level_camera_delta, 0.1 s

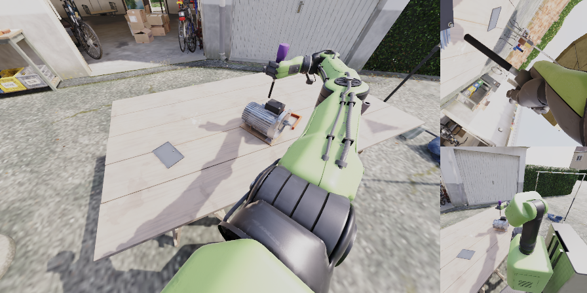R 203 268 683, -63 8 77, -76 12 -64, 0, tips 26 62 118, 17 54 122, 6 38 71, -9 34 64. Base. Head -48 50. Camera 595, 0 77 64, 100 0 0

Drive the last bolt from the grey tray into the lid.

R500499499499500500500t485521486i505478488m500501497r500503495 B500500500 E500500
